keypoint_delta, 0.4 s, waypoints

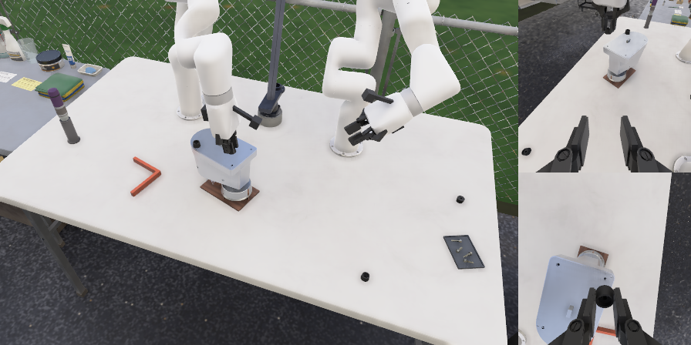R -84 734 852, 14 99 -6, -34 -1 -94, 21. L 271 706 864, -81 58 -6, -7 0 100, 40. Camera 1010, 0 71 71, 100 0 0

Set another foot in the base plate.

R515517492461501493476502533 L577510511526533483539533485
